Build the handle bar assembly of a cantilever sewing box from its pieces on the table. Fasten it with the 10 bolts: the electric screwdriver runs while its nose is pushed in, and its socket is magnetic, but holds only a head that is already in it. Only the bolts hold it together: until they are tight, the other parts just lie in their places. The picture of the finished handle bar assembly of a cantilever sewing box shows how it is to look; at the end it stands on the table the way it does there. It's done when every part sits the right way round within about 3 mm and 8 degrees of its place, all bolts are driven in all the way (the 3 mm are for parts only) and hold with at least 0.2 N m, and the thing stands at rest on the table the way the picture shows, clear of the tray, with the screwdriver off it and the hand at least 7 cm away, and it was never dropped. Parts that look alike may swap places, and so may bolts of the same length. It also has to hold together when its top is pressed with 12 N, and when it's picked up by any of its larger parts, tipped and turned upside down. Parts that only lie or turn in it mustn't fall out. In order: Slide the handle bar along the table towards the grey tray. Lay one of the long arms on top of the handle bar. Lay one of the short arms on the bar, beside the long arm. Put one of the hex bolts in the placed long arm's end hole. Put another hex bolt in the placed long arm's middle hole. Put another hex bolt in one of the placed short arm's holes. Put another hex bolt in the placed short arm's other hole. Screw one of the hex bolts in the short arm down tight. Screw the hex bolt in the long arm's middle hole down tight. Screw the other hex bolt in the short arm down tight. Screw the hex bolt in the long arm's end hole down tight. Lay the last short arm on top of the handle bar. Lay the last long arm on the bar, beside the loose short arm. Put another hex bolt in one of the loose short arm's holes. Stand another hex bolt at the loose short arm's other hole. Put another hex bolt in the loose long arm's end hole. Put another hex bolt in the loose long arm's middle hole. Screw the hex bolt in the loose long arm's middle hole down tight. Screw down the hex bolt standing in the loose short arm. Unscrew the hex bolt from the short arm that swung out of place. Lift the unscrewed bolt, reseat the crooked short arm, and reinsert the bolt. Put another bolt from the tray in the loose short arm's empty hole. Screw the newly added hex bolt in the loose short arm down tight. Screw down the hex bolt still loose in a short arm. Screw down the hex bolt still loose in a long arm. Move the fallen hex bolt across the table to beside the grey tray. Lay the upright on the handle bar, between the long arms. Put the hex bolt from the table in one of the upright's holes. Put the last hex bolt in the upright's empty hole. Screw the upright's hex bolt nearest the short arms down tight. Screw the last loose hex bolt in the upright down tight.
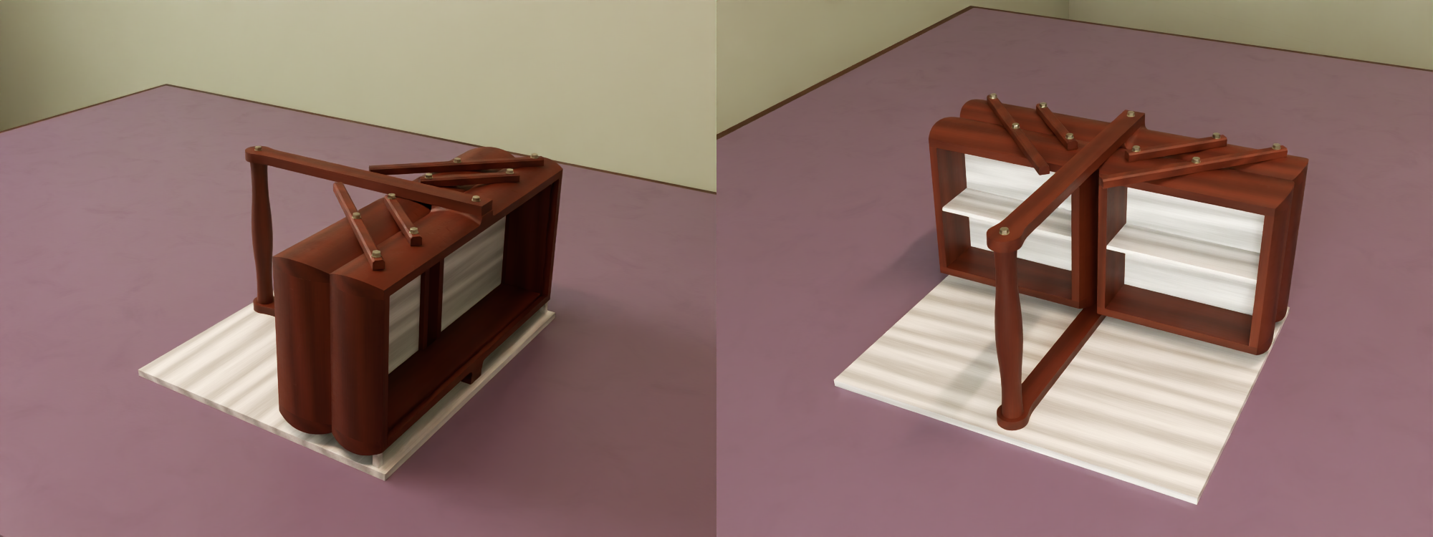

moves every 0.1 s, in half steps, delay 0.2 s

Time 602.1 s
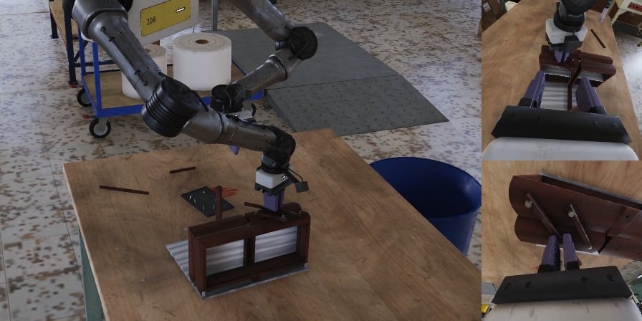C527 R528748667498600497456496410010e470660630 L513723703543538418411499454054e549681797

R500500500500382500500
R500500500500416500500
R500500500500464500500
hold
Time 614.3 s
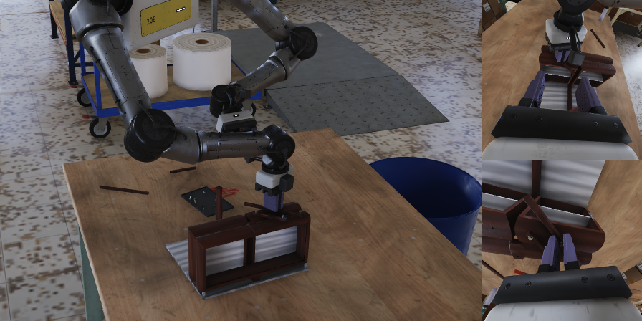C527 R532748669503600503545496589010e456681637 L513723703543538418411499454054e549682797

R501500498502380501500
R499500502502380501500
R500498500500382500500
R500498500500382500500e519468487
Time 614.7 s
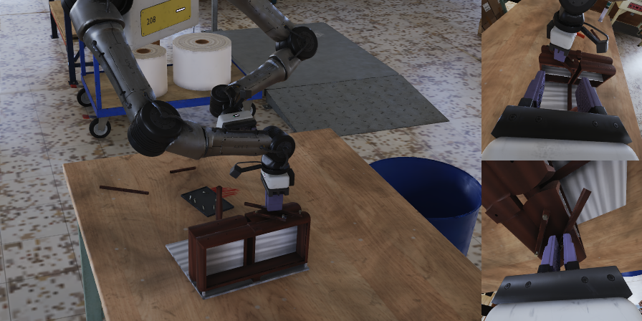C527 R530749669499600504458496591010e460675633 L513723703543538418411499454054e549682797

R500500500500380500500
R500500500500380500500
R500500500500382500500
R500498500500382500500
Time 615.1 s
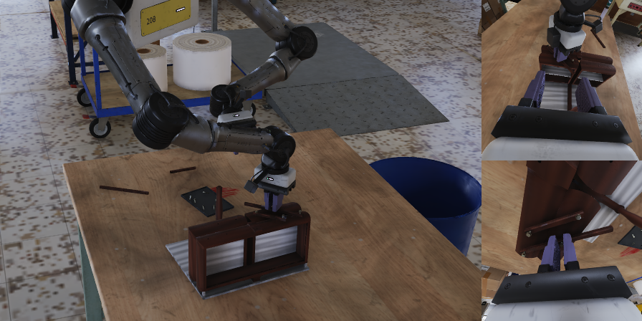C527 R528749669496600502401496513010e464669631 L513723703543538418411499454054e549681797

R502500501500380500500e521472494
R502500501500380500500
R500500500500382500500
R498500499500382500500
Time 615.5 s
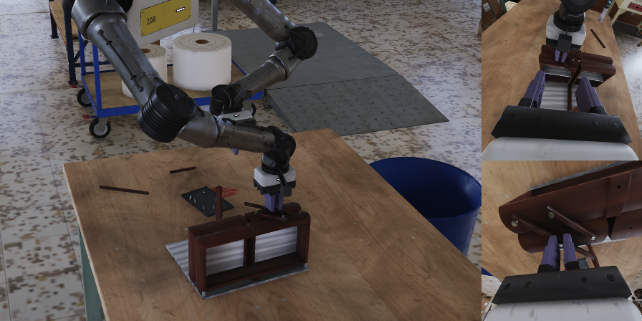C527 R528749667497600498428496430010e468663630 L513723703543538418411499454054e549682797

R498500499500380500490
R500498500500380500500e518474500
R500498500500382500500
R500500500500418500500
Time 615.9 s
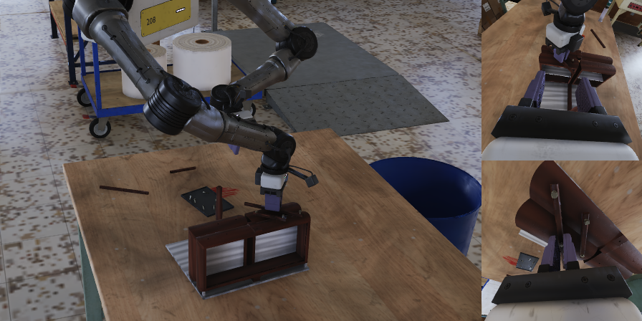C527 R529748666500600496510496401010e471658630 L513723703543538418411499453054e549682797

R499502502500464500500
hold
hold
hold
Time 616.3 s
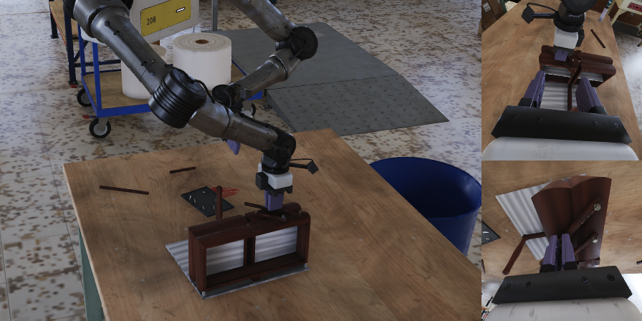C527 R530748665502600496546496411006e472656630 L513723703543538418411499454054e549682797

hold
hold
hold
hold
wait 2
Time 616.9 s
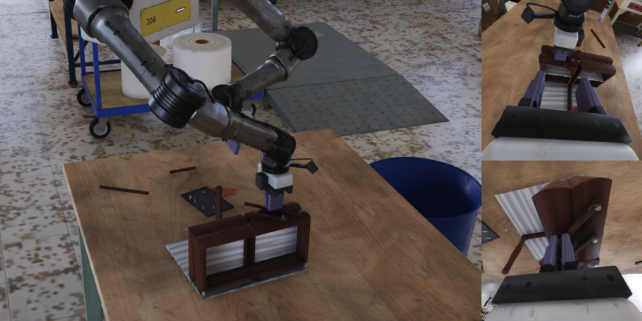C527 R530748665502600496546496411006e472656630 L513723703543538418411499454054e549682797

R499500502502502501500
R499500502502536501500
R499500502500584500500
R499500502500612500500e489516501
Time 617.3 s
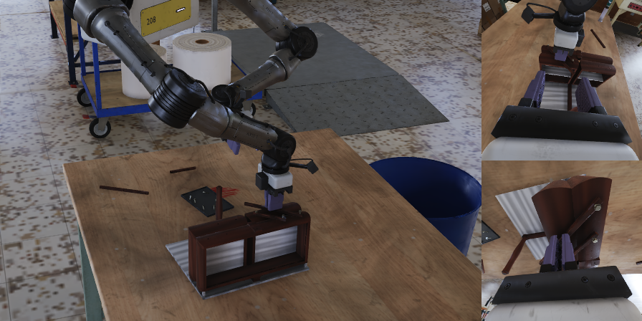C527 R530748665501600496536496407006e472657630 L513723703543538418411499454054e549682797

R499500502502618501500
R499500502502618501500
R499500502500620500500
R500500500500620500500
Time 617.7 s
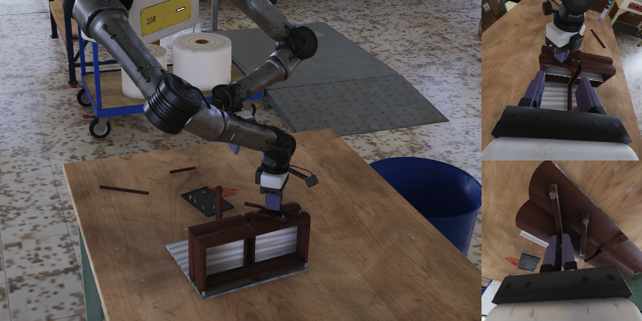C527 R528748667497600497444496417006e469661630 L513723703543538418411499454054e549681797

R500500500500620500500e485520502
R500502500500620500500
R500502500500618500500
R498500499500618500500
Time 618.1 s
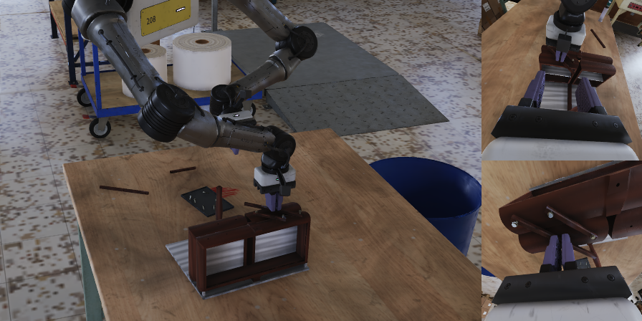C527 R528748668496600500400496493006e465666631 L513723703543538418411499454054e549681797

R498500499500618500500e483524507
R498500499500620500500
R498500499500620500500
R498500499501618498500
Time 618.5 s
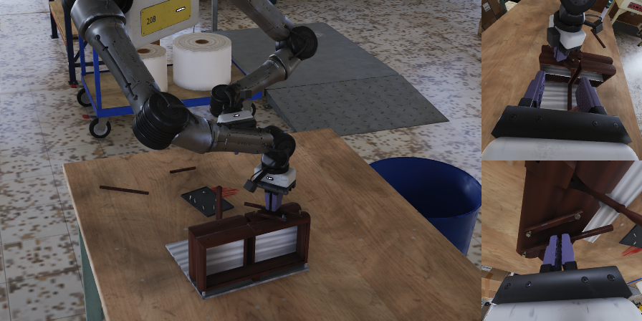C527 R530748669498600503432496573006e462672633 L513723703543538418411499454054e549681797

R498500499500618500500e485526511
R500500500500620500500
R500500500500620500500
R500502500500618500500
